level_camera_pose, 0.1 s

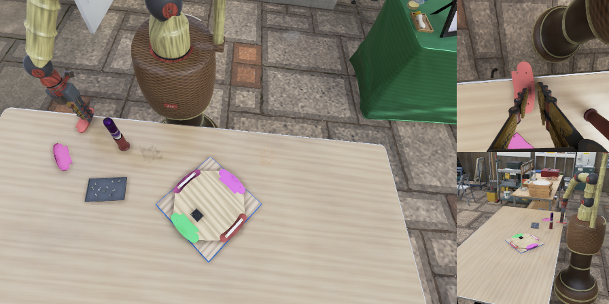R -567 919 616, 13 99 -4, 99 -13 -7, 22. Base. Camera 959, 7 89 45, 100 -8 0
R358730404513599496599487493022 B500500500

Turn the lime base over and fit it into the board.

R358731404512599496599488493022
